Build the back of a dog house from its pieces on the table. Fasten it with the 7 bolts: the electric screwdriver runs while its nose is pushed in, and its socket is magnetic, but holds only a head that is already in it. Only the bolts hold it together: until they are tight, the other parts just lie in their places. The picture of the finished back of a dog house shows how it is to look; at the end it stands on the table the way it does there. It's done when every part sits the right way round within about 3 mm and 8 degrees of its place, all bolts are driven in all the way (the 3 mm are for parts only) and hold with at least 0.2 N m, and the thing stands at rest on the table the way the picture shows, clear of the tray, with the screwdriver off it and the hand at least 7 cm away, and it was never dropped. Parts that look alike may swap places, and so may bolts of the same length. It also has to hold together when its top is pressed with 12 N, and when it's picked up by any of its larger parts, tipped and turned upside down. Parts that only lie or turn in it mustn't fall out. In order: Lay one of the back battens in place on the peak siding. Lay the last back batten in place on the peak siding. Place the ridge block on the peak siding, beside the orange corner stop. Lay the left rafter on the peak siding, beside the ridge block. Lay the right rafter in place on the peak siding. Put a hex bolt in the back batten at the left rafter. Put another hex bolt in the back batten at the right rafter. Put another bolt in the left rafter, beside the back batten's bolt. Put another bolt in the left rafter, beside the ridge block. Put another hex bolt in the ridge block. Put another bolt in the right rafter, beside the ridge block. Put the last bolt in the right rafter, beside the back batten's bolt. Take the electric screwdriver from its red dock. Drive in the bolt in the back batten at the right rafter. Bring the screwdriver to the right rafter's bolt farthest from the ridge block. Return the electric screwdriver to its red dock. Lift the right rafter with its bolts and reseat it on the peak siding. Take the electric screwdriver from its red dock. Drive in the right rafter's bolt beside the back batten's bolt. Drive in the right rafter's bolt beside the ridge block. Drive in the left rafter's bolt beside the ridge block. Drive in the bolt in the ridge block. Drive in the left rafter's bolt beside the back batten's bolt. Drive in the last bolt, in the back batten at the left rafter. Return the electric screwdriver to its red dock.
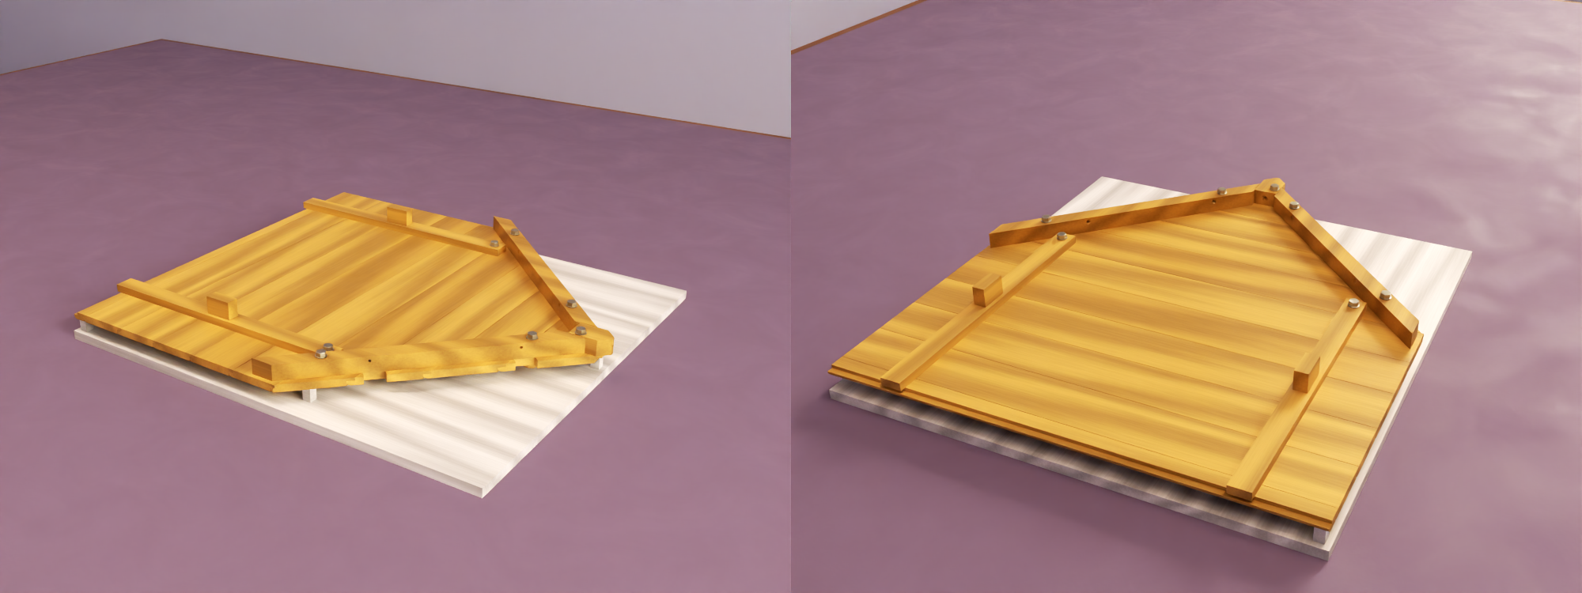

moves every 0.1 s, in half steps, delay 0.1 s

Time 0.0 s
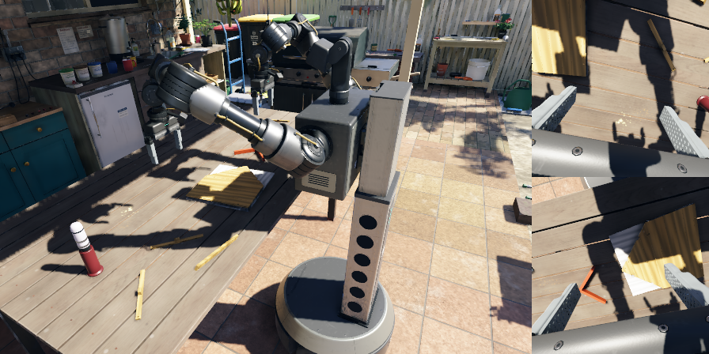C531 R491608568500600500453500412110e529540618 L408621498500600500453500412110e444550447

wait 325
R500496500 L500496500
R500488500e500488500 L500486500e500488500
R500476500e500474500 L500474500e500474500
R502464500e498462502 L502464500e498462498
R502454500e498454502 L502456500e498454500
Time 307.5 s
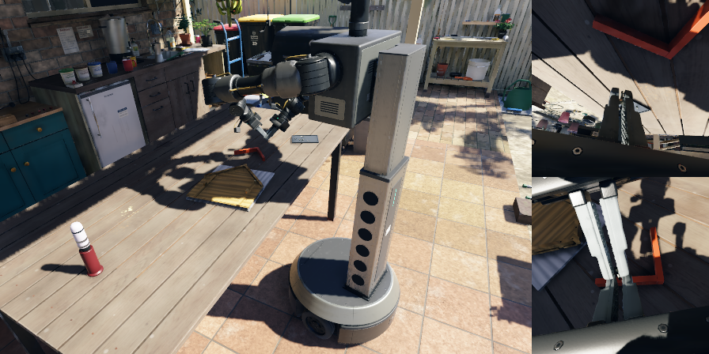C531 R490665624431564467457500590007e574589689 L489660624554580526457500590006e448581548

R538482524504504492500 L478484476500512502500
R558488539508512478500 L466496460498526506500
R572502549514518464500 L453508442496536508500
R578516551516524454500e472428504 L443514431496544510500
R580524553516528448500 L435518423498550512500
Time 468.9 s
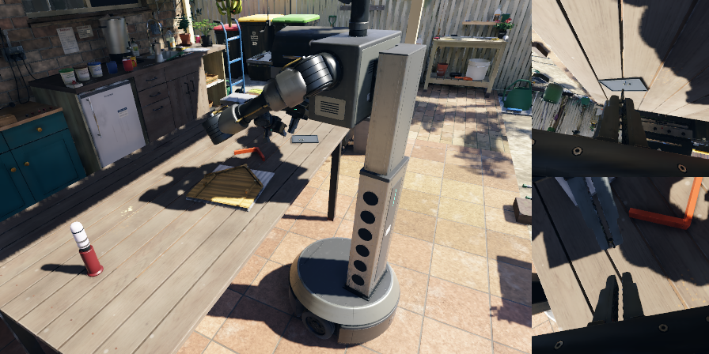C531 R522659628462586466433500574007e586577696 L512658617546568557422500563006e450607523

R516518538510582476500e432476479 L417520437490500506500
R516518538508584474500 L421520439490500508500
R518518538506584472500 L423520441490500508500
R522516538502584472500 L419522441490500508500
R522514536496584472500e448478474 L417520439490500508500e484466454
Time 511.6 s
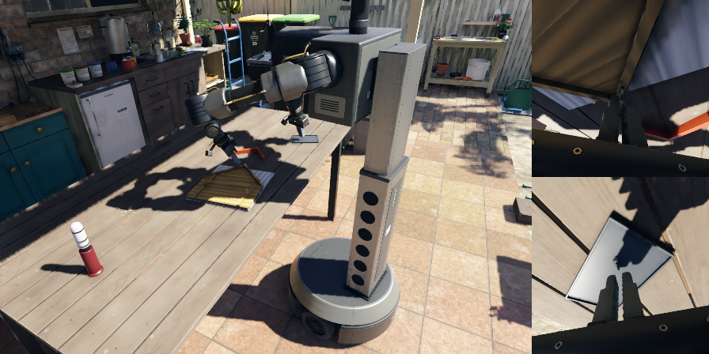C531 R540682668523595521433499574007e556573682 L458675582541589520456500590006e440586513

L500506500
L500506500
L500508502
L500508500
L500508500
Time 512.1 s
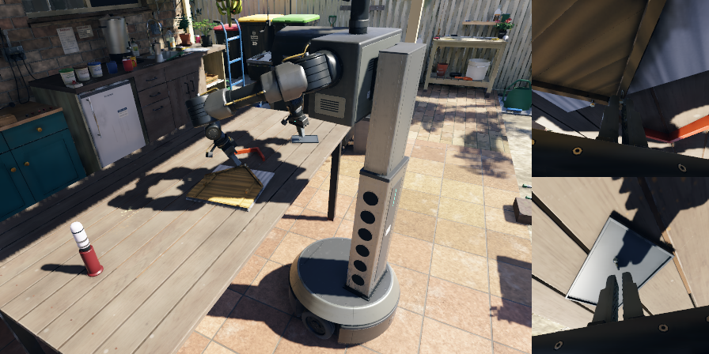C531 R540682668523595521433499574007e556573682 L458677582541589520456500590006e441587514

L500506498
L500506500
hold
L502500500
L500500500
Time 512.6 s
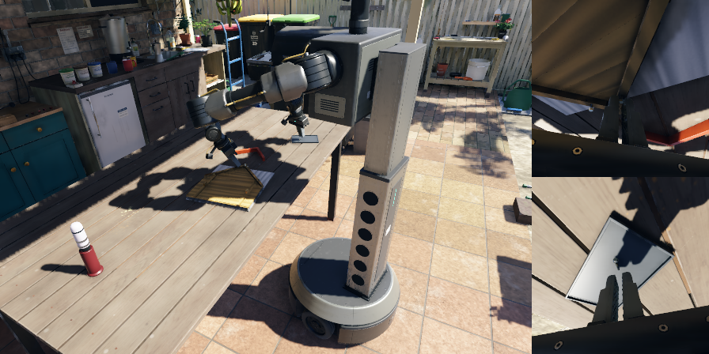C531 R540682668523595521433499574007e556573682 L458678582541589520456500590006e441588514

L500500500
hold
hold
hold
hold
hold
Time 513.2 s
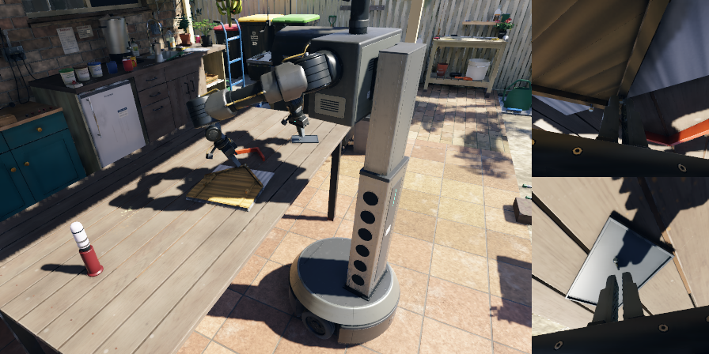C531 R540682668523595521433499574007e556573682 L458678582541589520456500590006e441588514

hold
hold
hold
hold
hold
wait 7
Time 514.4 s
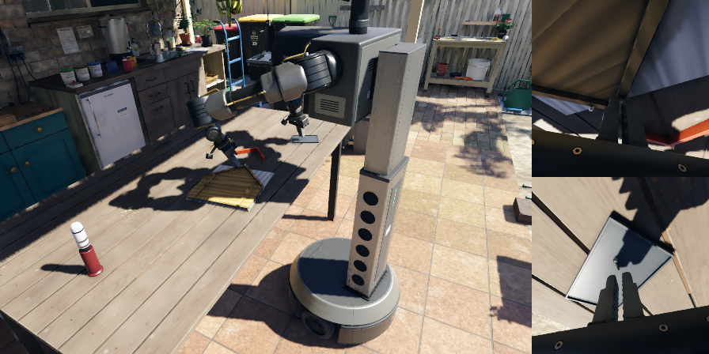C531 R540682668523595521433499574007e556573682 L458678582541589520456500590006e441588514

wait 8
R500504500 L500500500500508500500
R500510500 L500502498500518500500
R502516500 L500502498500528500500
R502518500500502500500 L500502498500534500500
R500516500 L498502498500538502500
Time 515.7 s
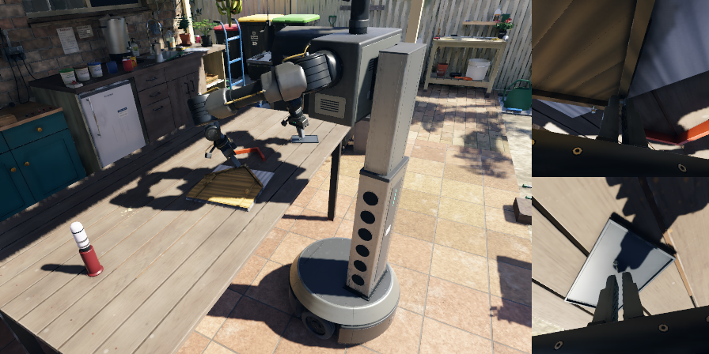C531 R540684668523595521433500574007e556575681 L458678581544589515467500594006e441587518

R498510500500500500493 L498502498500538502500
R500506500 L498502500500538502500
L498502498500538502500
L498502500500530502500
L498502500500514500514
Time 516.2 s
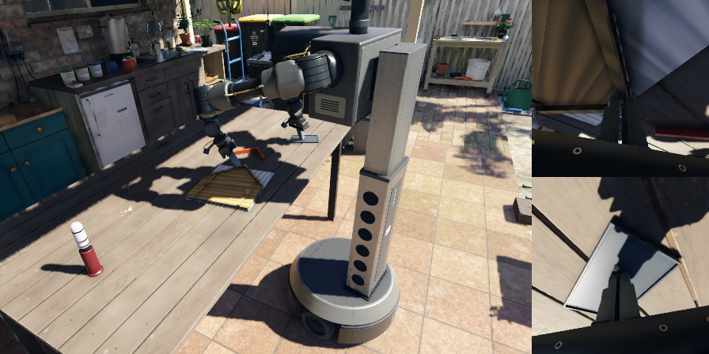C531 R540686667523595521434500575002e556577681 L458678581546589500501500600006e443584531

L498502500500502500507
hold
hold
hold
hold
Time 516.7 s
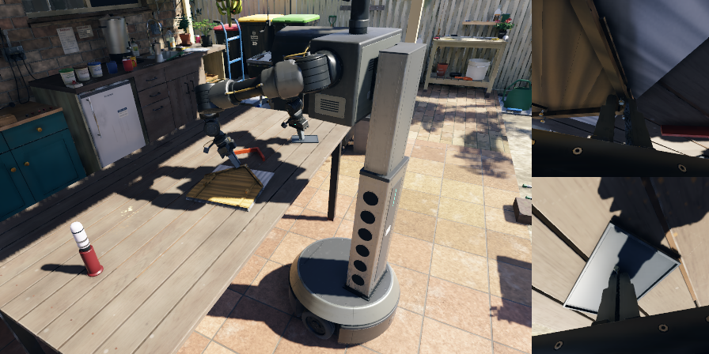C531 R540686667523595521434500575002e556577681 L458679581546589497507500600013e444583534

hold
hold
hold
hold
hold
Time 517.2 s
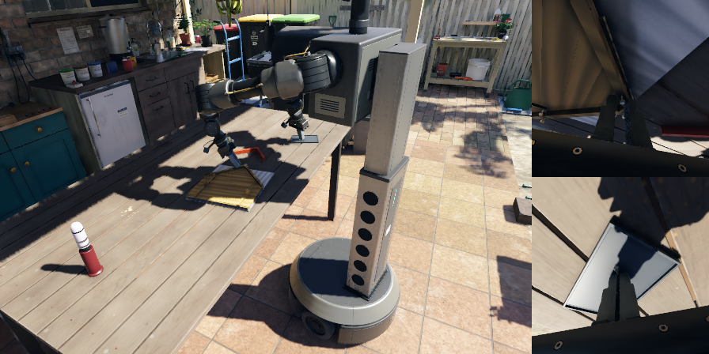C531 R540686667523595521434500575002e556577681 L458679581546589497507500600013e444583534

hold
hold
hold
hold
hold
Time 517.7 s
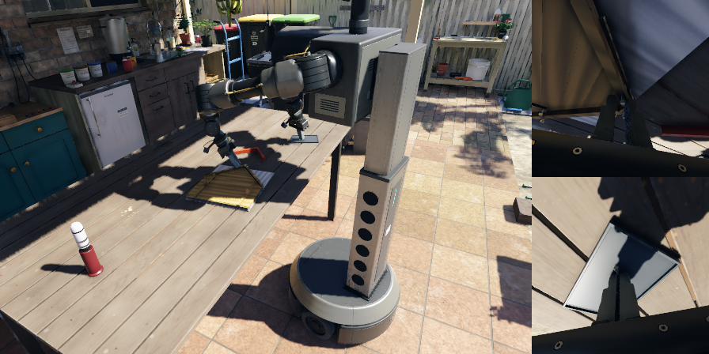C531 R540686667523595521434500575002e556577681 L458679581546589497507500600013e444583534

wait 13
R500502500
R500488500 L500488502
R498468498498500502500 L500470504
R482452482492504510500 L506448514500492498500
R462446460484506518500 L518434530500482494500
R443454437476508526500 L528432552500470490500
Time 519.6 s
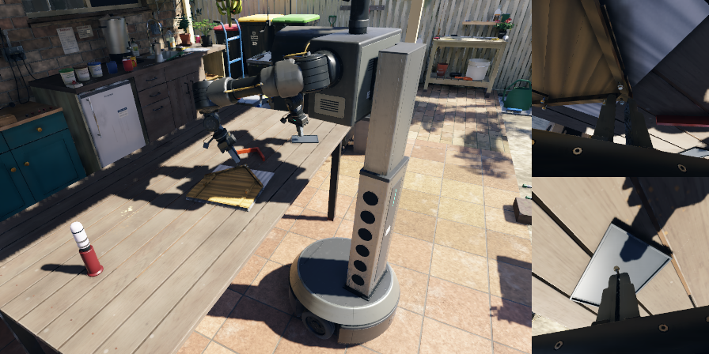C531 R538679665519597517435499576002e557572683 L459671583547588499503500600013e442580532

R429466423472510534500 L533436572502460488500
R419476417470512540500 L537440580502456486500
R417482415468512542500 L537442578502456486500
R415482415468510544500e528526512 L539456570504460488500
R413480415470510544500 L541476560504466492500e504516498
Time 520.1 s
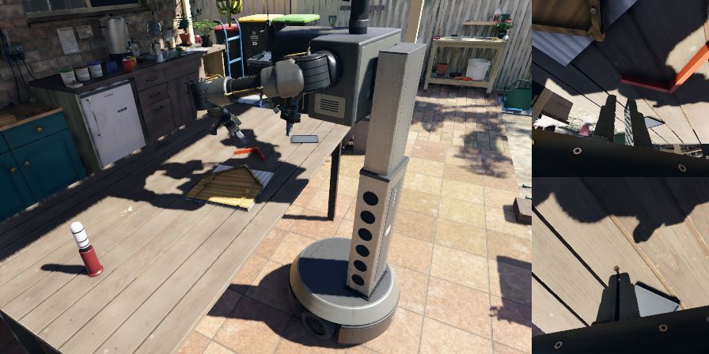C531 R518672645488599492442500582002e564571687 L468655601553583518467500595013e442579531

R411478415472512544500 L538500542502480494500
R411476419472512546500 L528514526502492496500
R413478421472512546500 L516518510
R411476421474512546500 L506508504
R417482423478510542500
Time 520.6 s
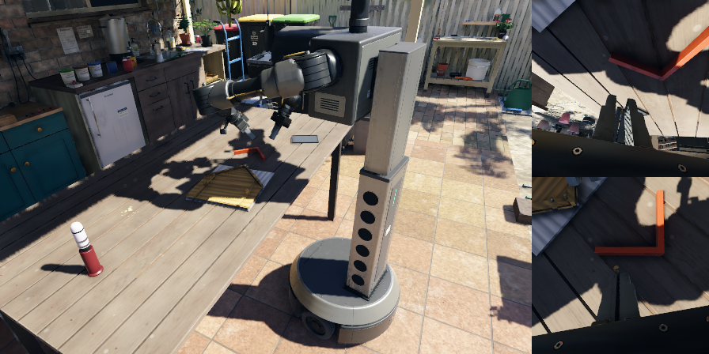C531 R495666624450582472451500587002e569582687 L475656610553581526456500590013e443583532

R425486431482510538500
R440498449486506526500
R458512472494504514500
R476514488498502506500
R492508494
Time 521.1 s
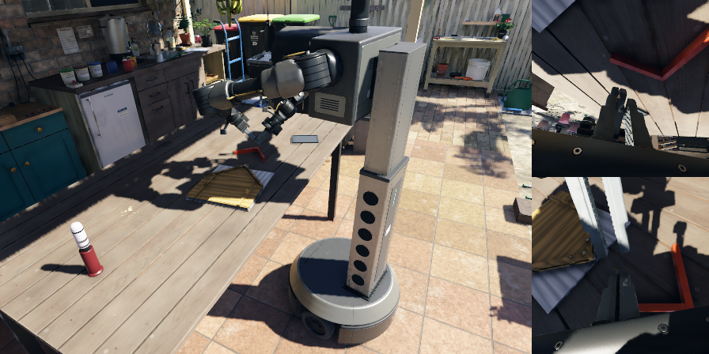C531 R479665611431564467456499590002e568598680 L475656609553581526456500590013e443584532

hold
hold
hold
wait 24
L504504500
L508508502
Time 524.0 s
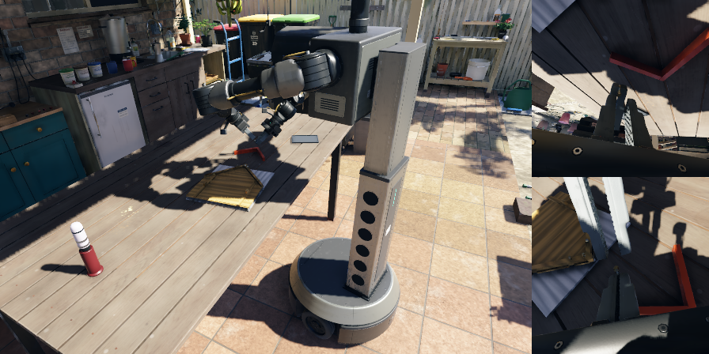C531 R479665611431564467456499590002e567599679 L475656609553581526456500590013e443584532

L510512502
L510512502500500498500
L508510502
L506508504
L506508504
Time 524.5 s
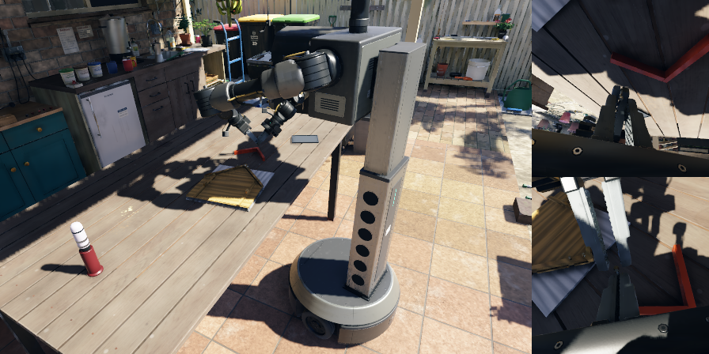C531 R479665611431564467456499590002e567599679 L477659610554580526456501590013e444586533

L506508502
L504506500
L502502500
hold
L500500500502500500487
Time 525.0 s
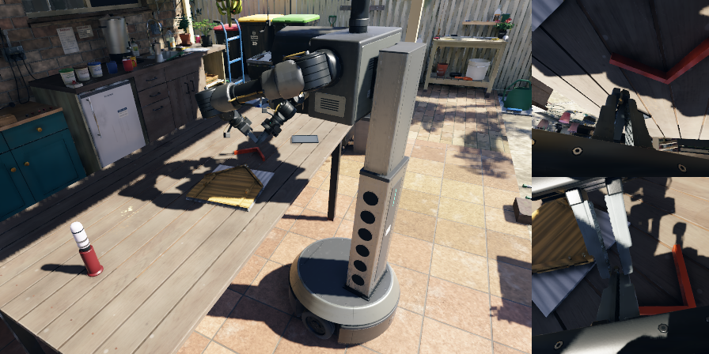C531 R479665610431564467456499590002e567599679 L478660610554580526456501590013e445587533

hold
hold
L500498500
hold
hold
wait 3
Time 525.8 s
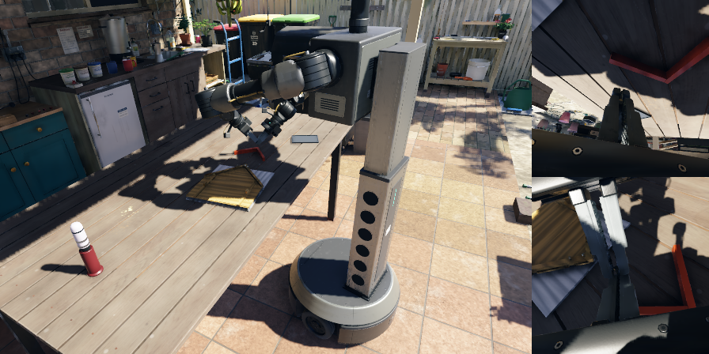C531 R479665611431564467456499590002e567599679 L479660610554580526456500590006e445587533

hold
R500500500500500500515
R500500500500500500507
hold
hold
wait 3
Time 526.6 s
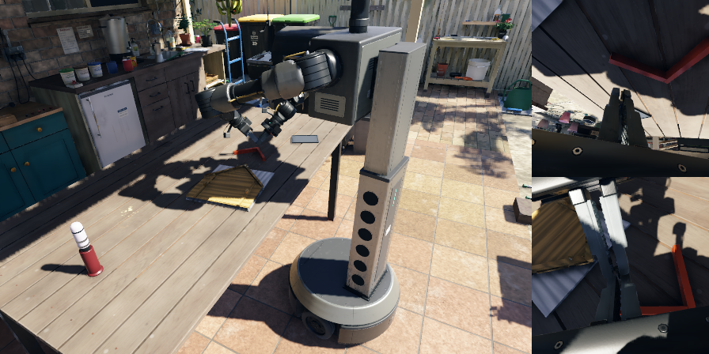C531 R479665611431564467456499590007e567599679 L479660610554580526456500590006e445587533

hold
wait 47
R504498500 L498498498
R514488506 L492488492498502502500
R526476518502500498500e512472526 L480482482498504502500
R542466536504500490500 L460492466498512506500
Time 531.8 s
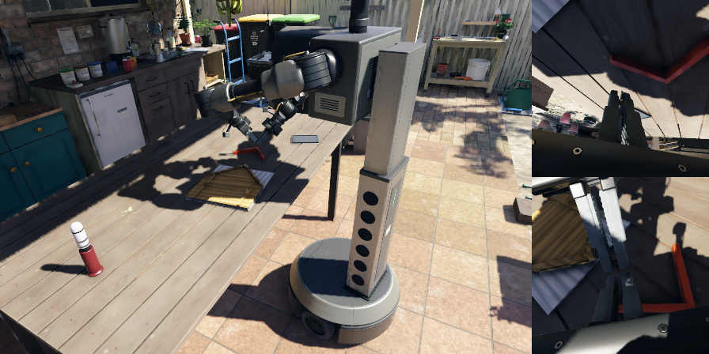C531 R481664611431564467456499590007e568599680 L477659609553581525457500590006e444586532

R556464548508502482500 L440506449496520508500
R563460563512502474500 L427514437494522510500
R569462571514502470500 L423518429494524512500
R571460577514504466500 L423520425496524514500
R571460579516504466500e508396524 L425520425496526514500
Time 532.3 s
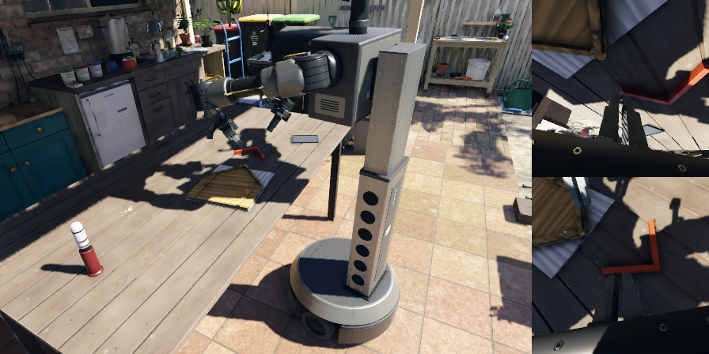C531 R496654626444579474458500591007e573581690 L460661594550585513474500596006e442580530

R567462581516502466500 L425518427498524514500
R567464583514502464500 L425516429498524514500
R569462583514504464500 L425516431498524514500
R571456583516504464500 L427516435498524514500
R569458581514504464500 L435522441498522512500
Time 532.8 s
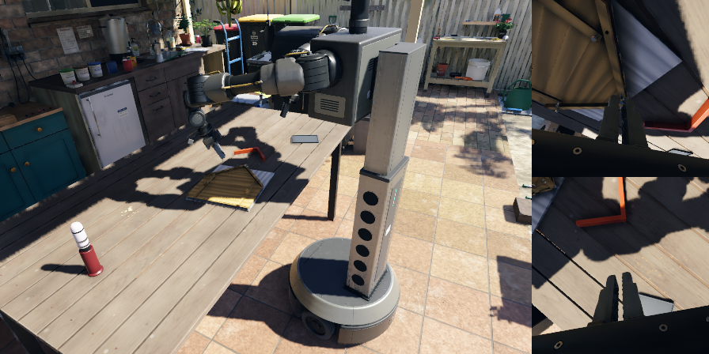C531 R514643647469594487460500592007e577558695 L440666576541591502495500600006e440574527

R565460579514504466500e512432498 L444528452498518510500
R559462571514504468500 L466536472500510506500
R553462560512502470500 L482536490500504504500
R542470544508502476500 L494522498
R528480528506502484500
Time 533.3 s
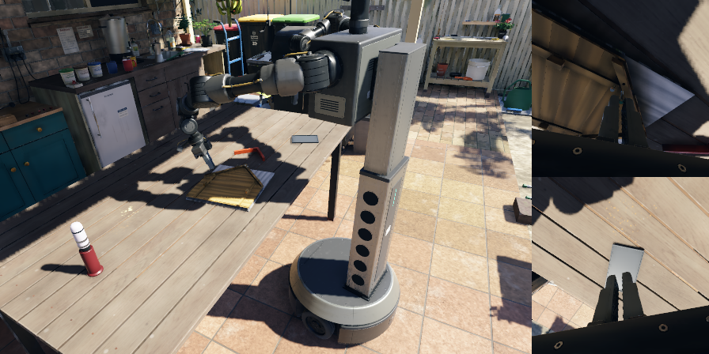C531 R530633665495600498463500593007e581542695 L430674568536593497506501600006e441576529

R516490512
hold
hold
hold
hold
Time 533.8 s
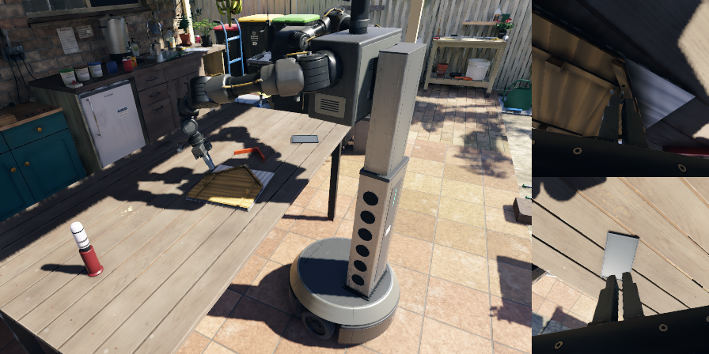C531 R532631667500600500463500593007e581539694 L430674568536593497506501600006e441577530

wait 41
L500502500
L498504500
L496508500
L498510500
L500510500
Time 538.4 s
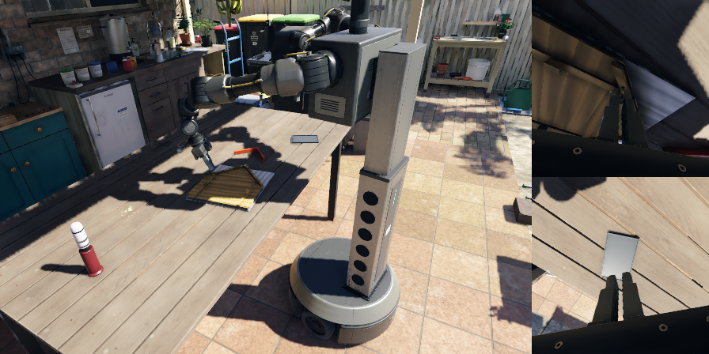C531 R532631667500600500464500593007e581539694 L430675568536593497506501600006e441577530

L500506500
L498506500
L500508500
L502510500
L502510500
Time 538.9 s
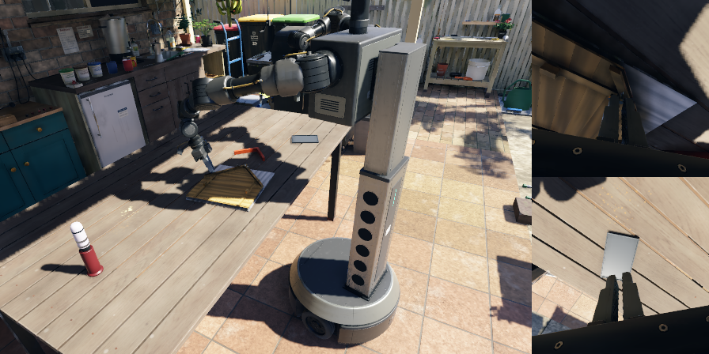C531 R532631667500600500464500593007e581539694 L430677568536593497506501600006e442579532

L502510500
L500506500
L500504500
L500502500
hold
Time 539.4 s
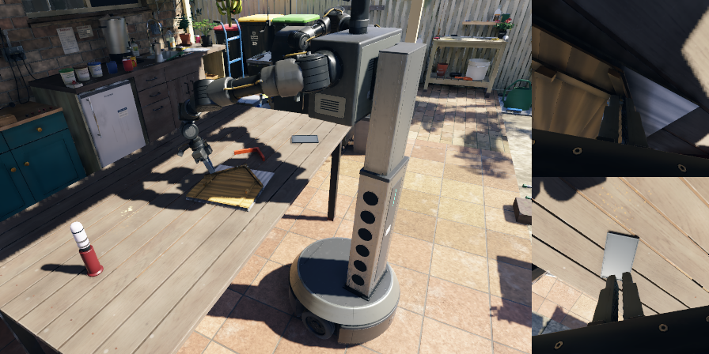C531 R532631667500600500463500593007e581539694 L430679568536593497506501600006e443580532

hold
hold
hold
L500502500500504500500
L498502498500514500500
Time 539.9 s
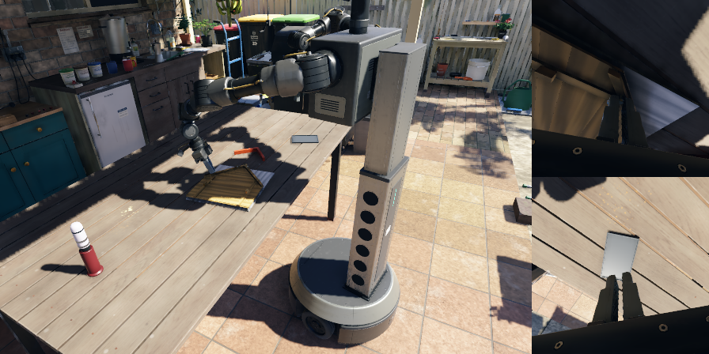C531 R532631667500600500464500593007e581539694 L430679568536593497506501600006e443580533

L498502498500524500500
L498502498500532502500
L498502498500536502500e508488532
L498502498500538500500
L498502500500540500500
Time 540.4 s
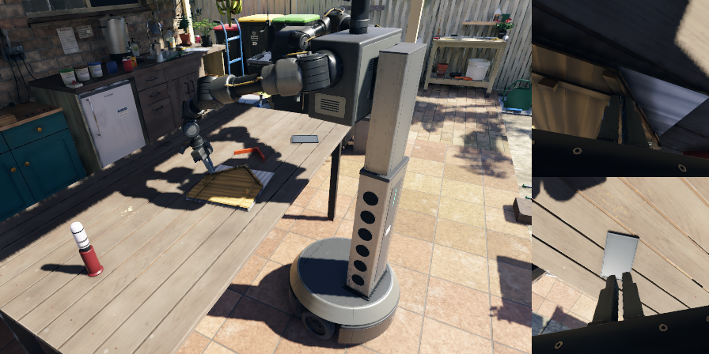C531 R533631667500600500464500593007e581539694 L430679567534593489527501596006e444579539

L498502500500540502500
L496502500500534502500
L496502500502520500500
L498502500502508500514
L498502500500502500507
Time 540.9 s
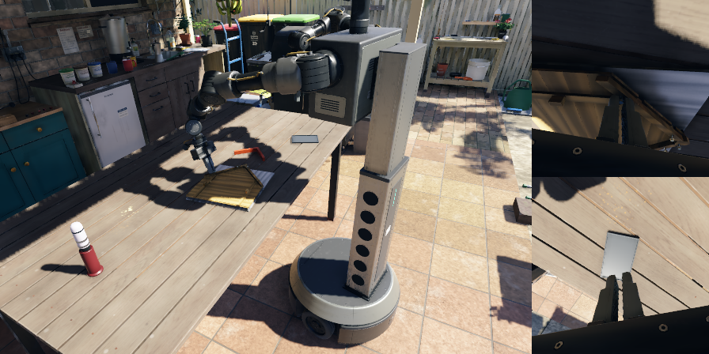C531 R533631667500600500463500593007e581539694 L430679567530593480554501584006e447578546

hold
hold
hold
hold
hold
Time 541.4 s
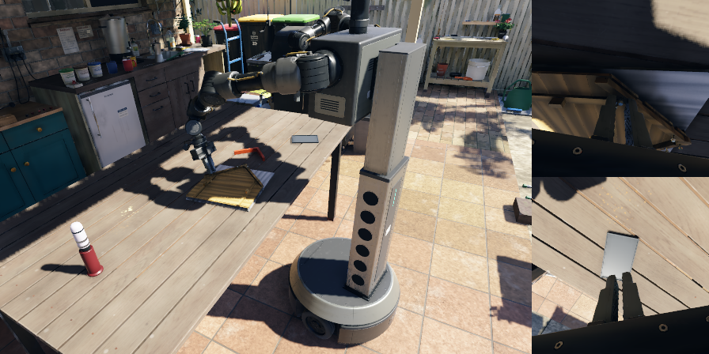C531 R532631667500600500464500593007e581539694 L429679567530593479555501583013e447578546

hold
hold
hold
hold
hold
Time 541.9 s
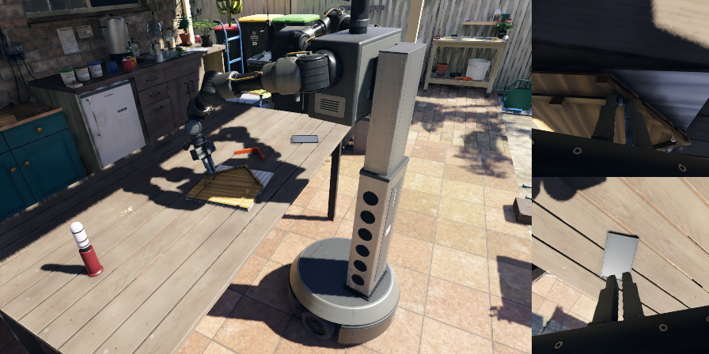C531 R532631667500600500464500593007e581539694 L429679567530593479555501583013e447578546

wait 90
R500498500 L500498500
R500492500 L500492500
R500478500e500476498 L500478500e498482496
R500462500e498458500 L500462500e500466498
R500448498e498446500 L502448500e502450500
